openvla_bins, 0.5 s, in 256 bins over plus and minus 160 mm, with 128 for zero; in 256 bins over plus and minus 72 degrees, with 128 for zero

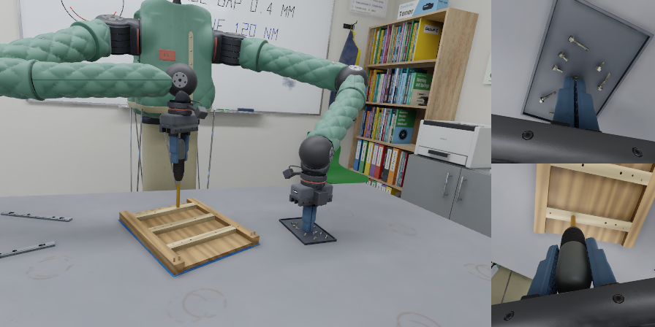R -186 -17 842, -7 97 22, -44 17 -88, 31. L 171 174 826, -6 98 21, 87 -5 49, 2. Camera 362, 7 -97 -23

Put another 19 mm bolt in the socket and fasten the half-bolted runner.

128 128 128 128 128 128 1 124 104 123 124 138 130 0
